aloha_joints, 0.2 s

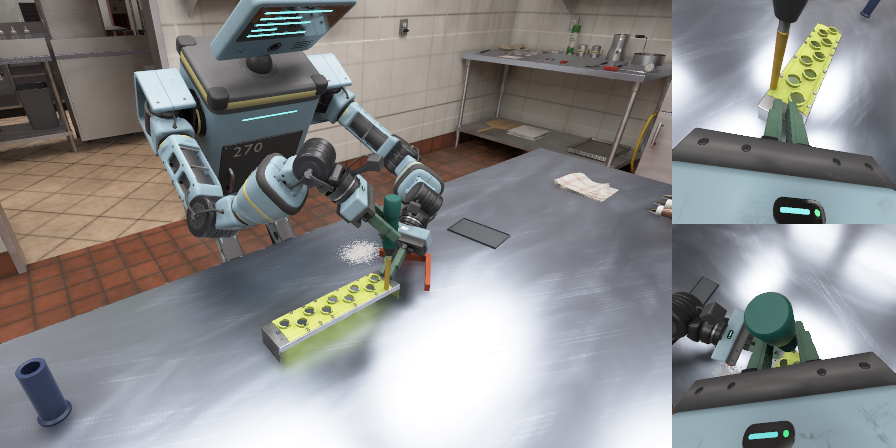R joints 87 4 -27 80 44 -82 -13, 685 -14 192, 47 56 -68, 77 -64 1, 29. L joints 84 23 -56 75 90 -47 136, 651 16 56, 30 -81 -51, -94 -34 -1, 7. Torso joints 353. Base. Camera 1175 -518 601, -70 52 -49, 60 80 0
[1.474, 0.404, -0.982, 1.300, 1.573, -0.815, 2.370, 0.06, 1.524, 0.069, -0.476, 1.401, 0.761, -1.438, -0.225, 0.27, 0.353, 0.000, 0.000, 0.000]

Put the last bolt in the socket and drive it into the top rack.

[1.474, 0.400, -0.986, 1.290, 1.571, -0.818, 2.367, 0.08, 1.520, 0.068, -0.477, 1.390, 0.761, -1.432, -0.229, 0.00, 0.353, 0.000, 0.000, 0.000]
